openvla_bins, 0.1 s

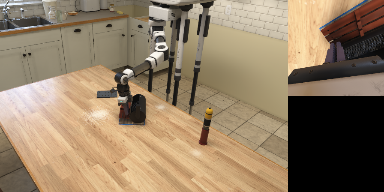R -104 98 1470, 10 88 47, 27 -47 84, 6. Base. Camera 891, 4 -87 -50

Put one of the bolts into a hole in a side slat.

128 130 129 128 128 128 9 128 128 128
